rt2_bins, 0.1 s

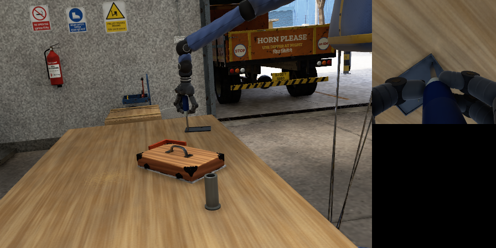R 836 -476 866, 6 -3 -100, 82 -57 7, 17, tips 0 -21 157, 15 15 159, -15 22 159. Base. Camera 542 1303 1222, 16 -96 -23, -99 -15 -8

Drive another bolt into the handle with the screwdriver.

0 129 131 128 128 128 128 252 128 128 128 128 128 128 128 128 128 128 128 128
